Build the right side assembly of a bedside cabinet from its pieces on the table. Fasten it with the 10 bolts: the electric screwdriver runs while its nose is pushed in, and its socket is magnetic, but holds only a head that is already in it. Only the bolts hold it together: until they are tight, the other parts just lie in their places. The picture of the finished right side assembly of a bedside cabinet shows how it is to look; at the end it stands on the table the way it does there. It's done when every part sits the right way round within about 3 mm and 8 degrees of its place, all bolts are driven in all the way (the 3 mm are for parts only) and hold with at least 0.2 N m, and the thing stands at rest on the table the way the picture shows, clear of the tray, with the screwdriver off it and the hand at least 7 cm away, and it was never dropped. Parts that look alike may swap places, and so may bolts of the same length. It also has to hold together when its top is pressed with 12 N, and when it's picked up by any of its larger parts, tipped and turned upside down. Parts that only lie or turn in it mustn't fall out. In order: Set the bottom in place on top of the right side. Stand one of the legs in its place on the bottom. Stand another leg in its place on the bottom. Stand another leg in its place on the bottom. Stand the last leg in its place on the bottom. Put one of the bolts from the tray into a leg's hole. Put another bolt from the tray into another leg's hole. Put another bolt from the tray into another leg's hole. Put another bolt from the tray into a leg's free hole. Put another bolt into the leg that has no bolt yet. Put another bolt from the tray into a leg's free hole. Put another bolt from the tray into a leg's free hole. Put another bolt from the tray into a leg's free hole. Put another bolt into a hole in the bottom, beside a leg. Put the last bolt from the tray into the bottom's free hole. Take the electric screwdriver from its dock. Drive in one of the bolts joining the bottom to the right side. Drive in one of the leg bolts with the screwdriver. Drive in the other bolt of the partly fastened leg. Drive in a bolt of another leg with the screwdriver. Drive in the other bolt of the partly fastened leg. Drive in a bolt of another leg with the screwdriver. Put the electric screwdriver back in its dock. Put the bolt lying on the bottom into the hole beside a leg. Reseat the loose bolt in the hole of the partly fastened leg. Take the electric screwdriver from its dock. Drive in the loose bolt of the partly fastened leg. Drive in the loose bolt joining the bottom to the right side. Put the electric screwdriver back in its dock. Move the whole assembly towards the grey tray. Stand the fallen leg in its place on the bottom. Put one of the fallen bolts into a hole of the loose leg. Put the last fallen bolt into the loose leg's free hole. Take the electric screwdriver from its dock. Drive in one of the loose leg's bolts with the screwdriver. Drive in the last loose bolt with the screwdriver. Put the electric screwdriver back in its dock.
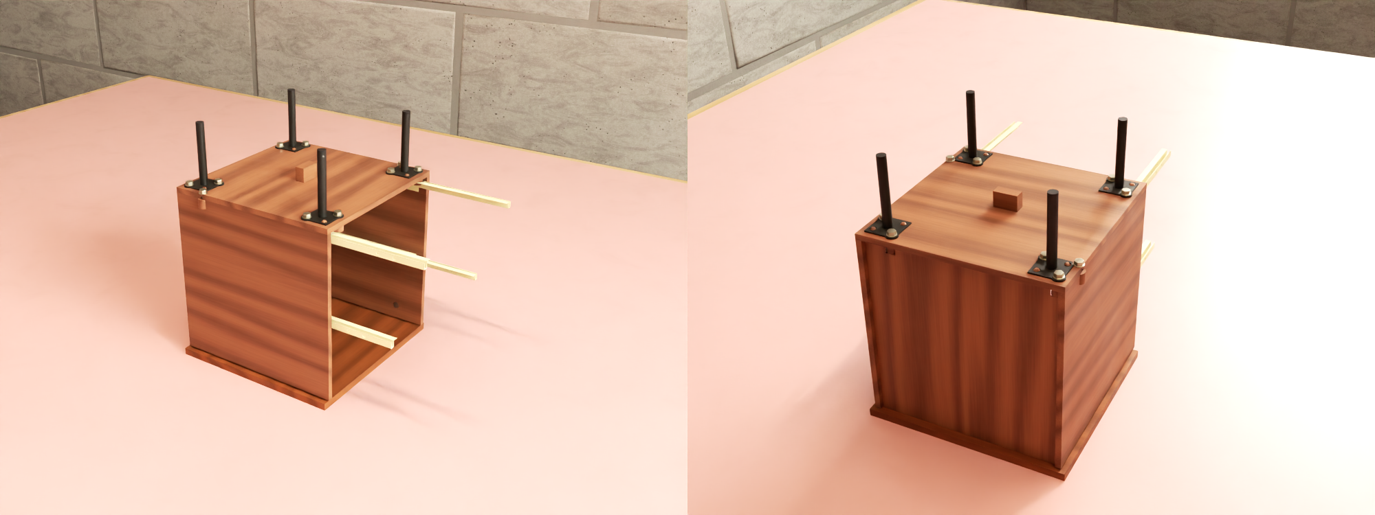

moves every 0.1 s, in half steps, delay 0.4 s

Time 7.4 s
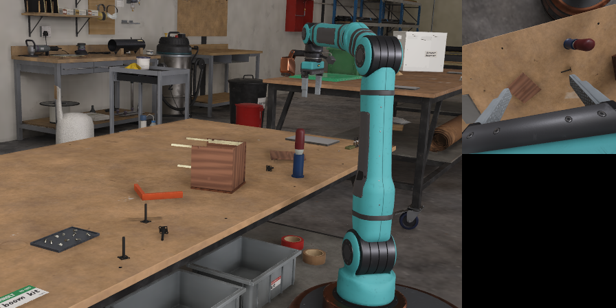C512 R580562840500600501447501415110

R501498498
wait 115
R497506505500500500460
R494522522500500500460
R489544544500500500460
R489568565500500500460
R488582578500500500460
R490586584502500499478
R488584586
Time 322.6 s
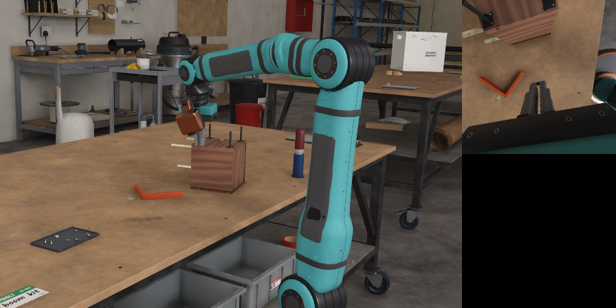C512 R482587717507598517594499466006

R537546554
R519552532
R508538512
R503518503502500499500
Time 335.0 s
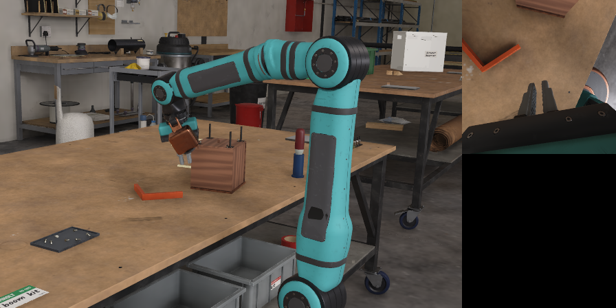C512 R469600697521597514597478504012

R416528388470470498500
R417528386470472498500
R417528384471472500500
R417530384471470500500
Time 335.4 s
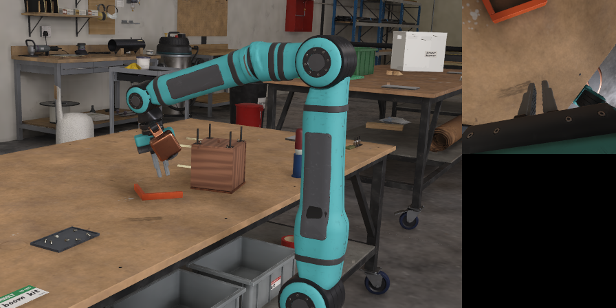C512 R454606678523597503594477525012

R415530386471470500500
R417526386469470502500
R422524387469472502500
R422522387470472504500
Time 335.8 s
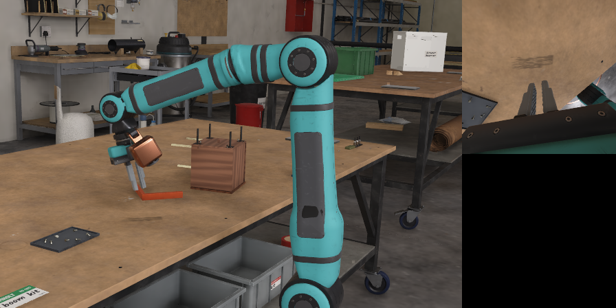C512 R439611658526596491587481545012

R426524394472474503500
R439520413476480504500
R458514439482486503500
R479504468
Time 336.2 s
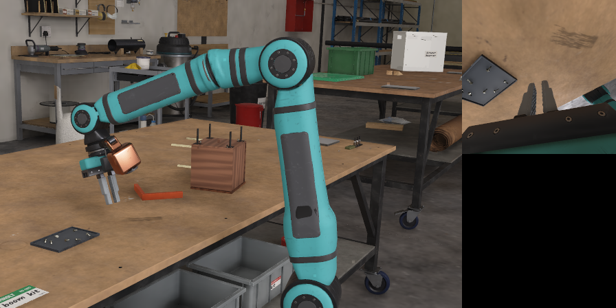C512 R425616639528594480578490562012

hold
hold
R502498499
hold
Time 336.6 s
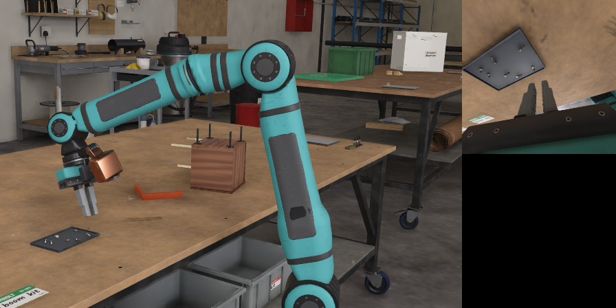C512 R415620625530591472570499572012

hold
hold
hold
hold
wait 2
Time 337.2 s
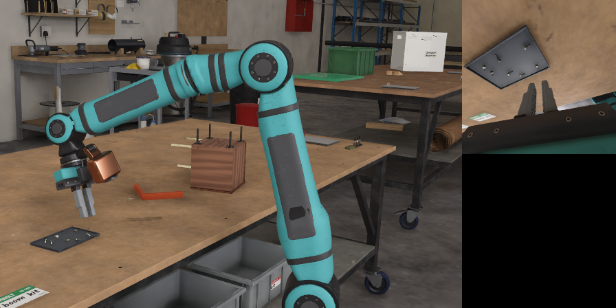C512 R414620624530591471569500572012

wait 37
R501504502492498492500
R501514502483498482500
R499530504471496471500
R500538506465496462500
R502534506465496462500
R501526504470498467500
R502518501480498481500
R504516499
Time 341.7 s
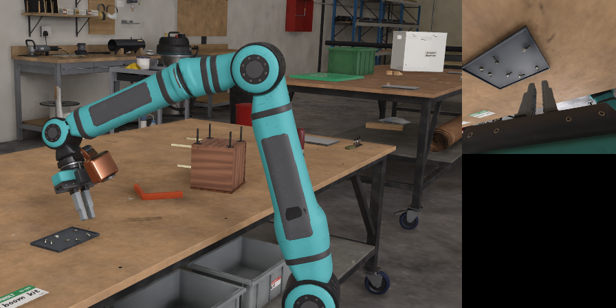C512 R414622624537586464569500573012

R504514499
R504512499
R502510501
R501508502
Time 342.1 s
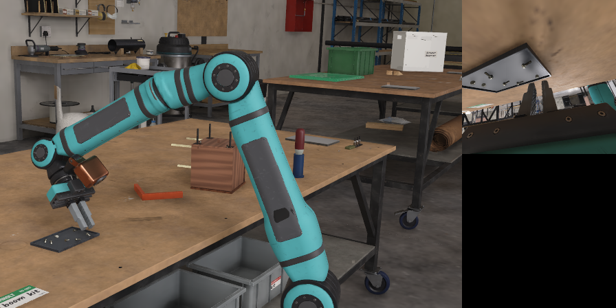C512 R413628625554568451567500574012

hold
hold
hold
hold
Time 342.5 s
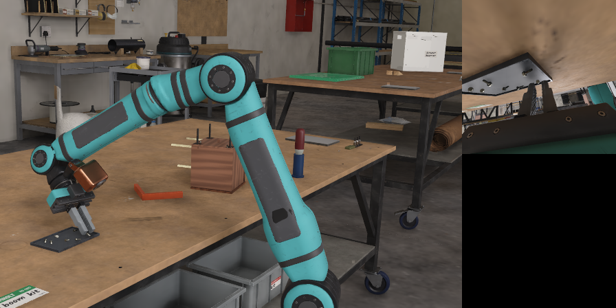C512 R414630625554567450567501574012

hold
R502500499500500500500
R502500499500500500488
hold
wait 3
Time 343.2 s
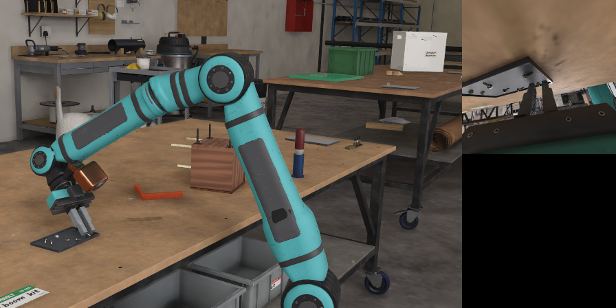C512 R413631625554567450567501574013

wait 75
R503490503504500505500
R504468507511502511500
R511444524523504517500
R522428552535510515500
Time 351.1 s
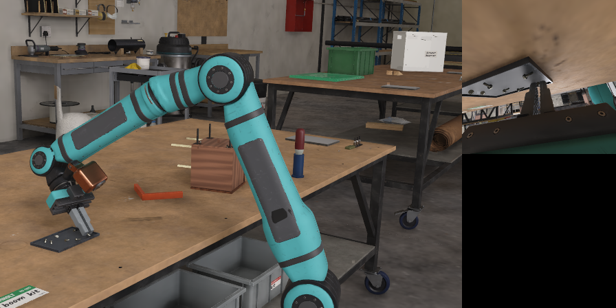C512 R413631625555567450567501574006

R537430583544516509500
R552438606546522502500
R559446619545524498500
R562454620545526498500
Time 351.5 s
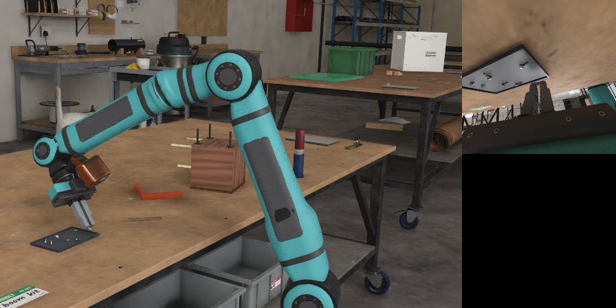C512 R414626627550574455568499573006

R560458622546526500500
R561460624546528500500
R559458627544528502500
R557458627544530502500
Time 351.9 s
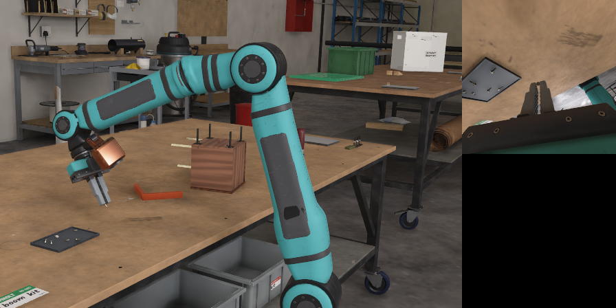C512 R422615645543585470577482561006

R557458625545528504500
R556458624543530507500
R559456625543528507500
R557454625542530509500
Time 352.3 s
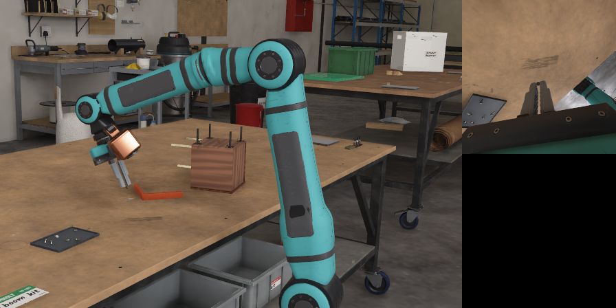C512 R433608666539591486586469541006

R557452627542530509500
R558452629542530511500
R560452629541530514500
R559454627542530516500
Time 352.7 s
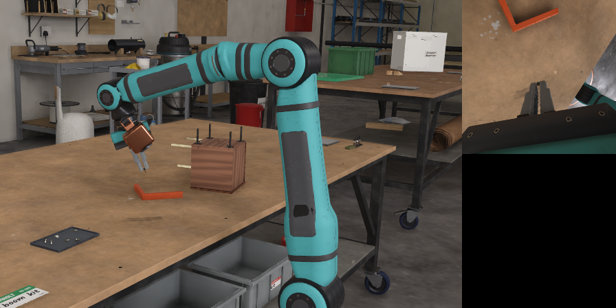C512 R442601688535594502592465517006

R561454626540530518500
R565456625540530518500
R569456624540528518500
R567456623539528521500
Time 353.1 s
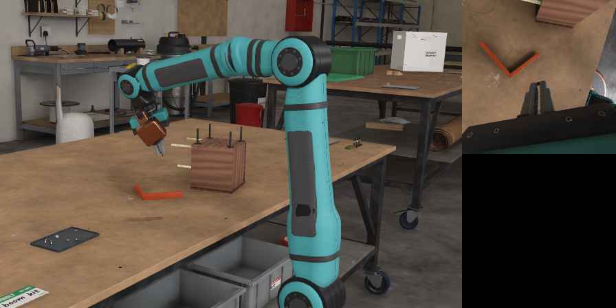C512 R452593709530594518595471492006

R560468614534526520500
R548496601528520517500
R536526579520514511500
R522546552
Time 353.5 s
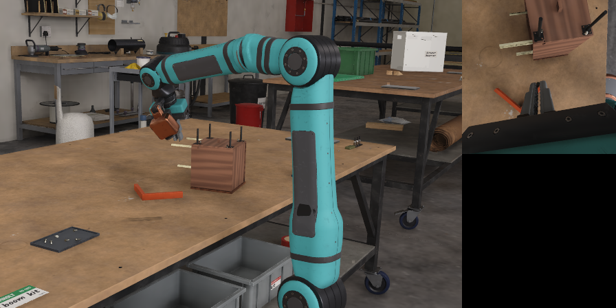C512 R464586731525590535594486470006

R514544529
hold
hold
hold
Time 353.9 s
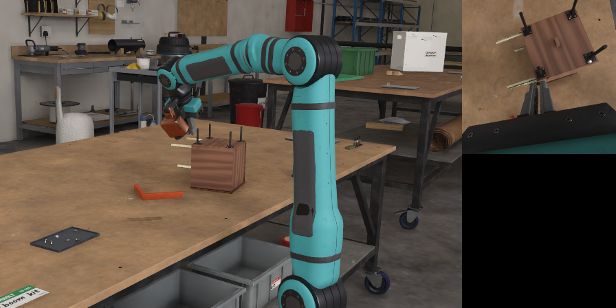C512 R472586748521586546591500458006

hold
hold
hold
hold
hold
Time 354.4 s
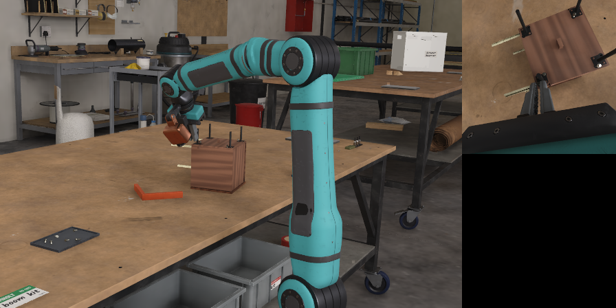C512 R473591750521586546590501457006

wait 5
R501500498
R501502498
R501506498
R501506498499500498500
R501508498
R501506498
R501506498
R501504498
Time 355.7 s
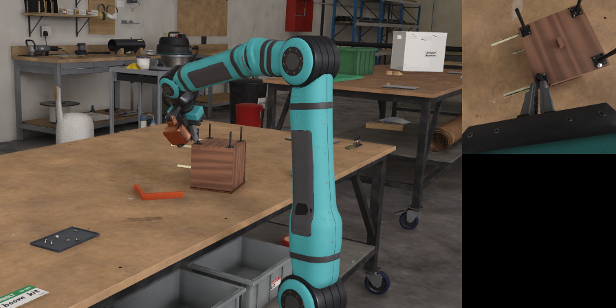C512 R473592750521586546590501457006

R502506499
R502506499
R501506498
R501504498
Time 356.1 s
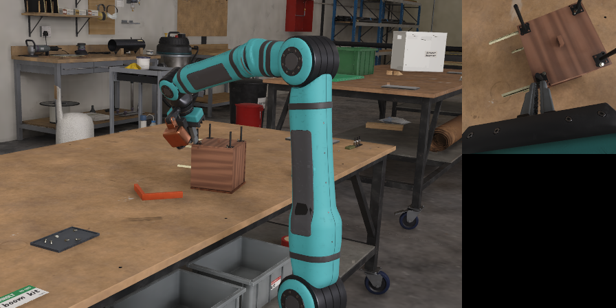C512 R473593750522586546590500457006

R501498498
hold
hold
hold
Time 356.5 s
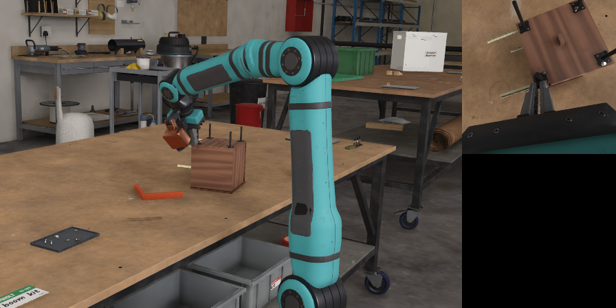C512 R473594750522586546590500457006

hold
hold
hold
hold
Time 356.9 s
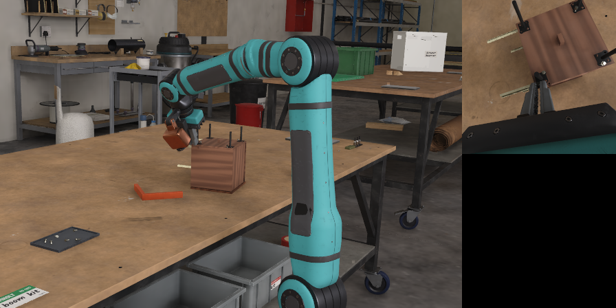C512 R473594750522586546590500457006

R500498500
hold
R499498498
R501498496
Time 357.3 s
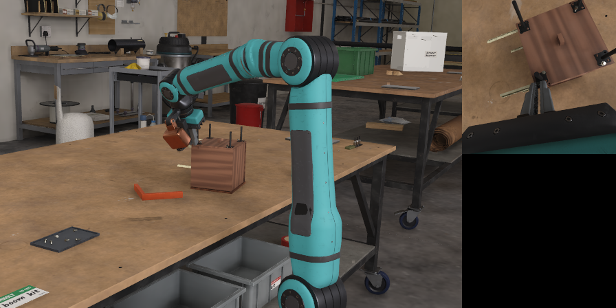C512 R473594750522586546590500457006

hold
R503498497
R502498499
R500500500
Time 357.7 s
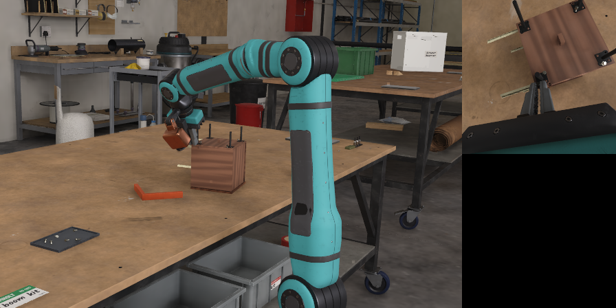C512 R473594750522586546590500457006

hold
hold
hold
R501500498
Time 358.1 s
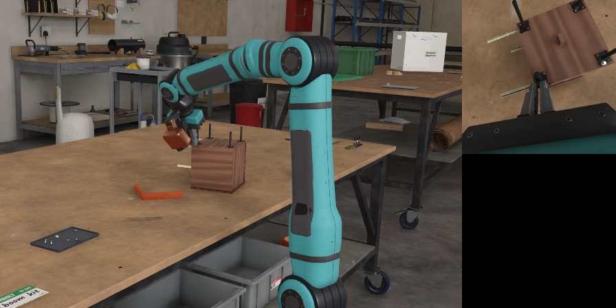C512 R473595750522586546590500457006

hold
R499498498
R502498499
hold
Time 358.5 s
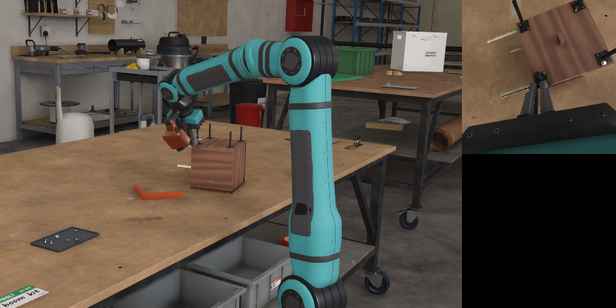C512 R473595750522586546590500457006

hold
R501498498500500500514
R501498498500500500504
hold
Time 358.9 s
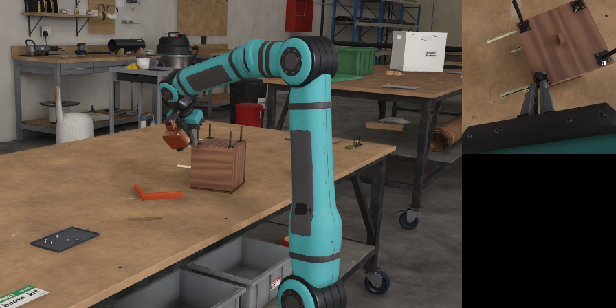C512 R473595750522586546590500457006

hold
R501494498
R500482492
R498468486
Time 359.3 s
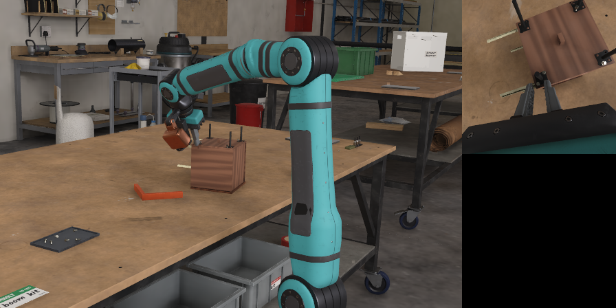C512 R473595750522586546590500457020

R495462483
R496468485
R495480489
hold
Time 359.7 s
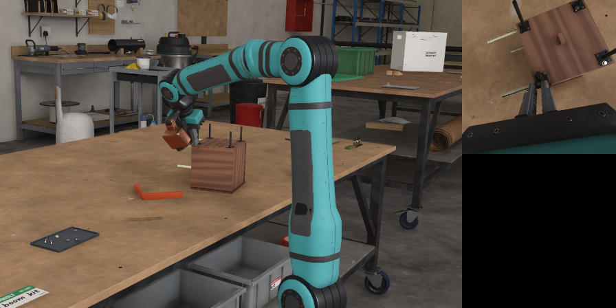C512 R473594750522586546590500457010

hold
hold
hold
hold
